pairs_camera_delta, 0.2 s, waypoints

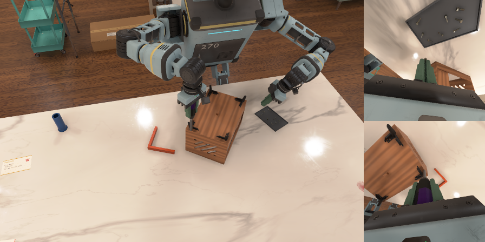R 38 -36 1082, 1 66 75, -70 54 -47, 29. L 415 -91 1374, -49 53 69, -10 75 -65, 3. Base. Camera 1082, -1 -65 -76

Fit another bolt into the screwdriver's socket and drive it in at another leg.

R: position x=+0 y=+3 z=+4 rotation rx=+0.8 ry=+0.1 rz=-0.1 grip=-29 | L: position x=-12 y=-9 z=-6 rotation rx=+11.4 ry=-15.2 rz=-10.2 grip=+3 | base forward=+0 left=+0 turn_left=+0.0
